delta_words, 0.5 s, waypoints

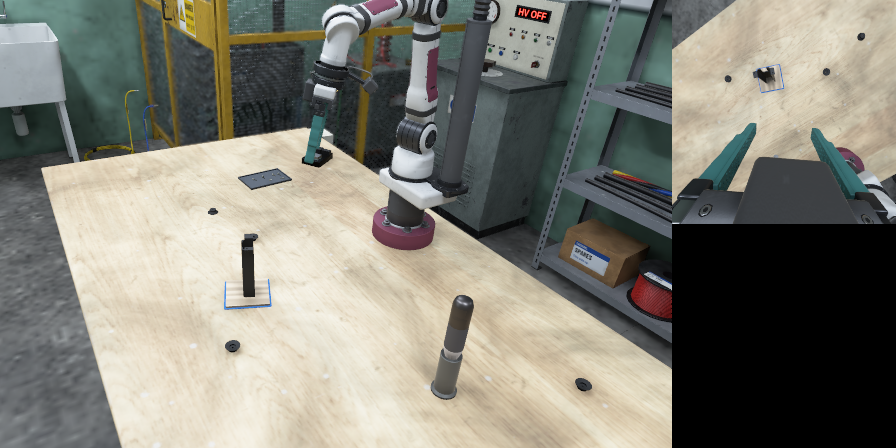R -24 397 982, -17 98 -3, 11 5 99, 80. Camera 728, 3 50 86, 100 -6 0

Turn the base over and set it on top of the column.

R left 124 down 67 away 144 tipaway 6 cw 31 tipleft 1
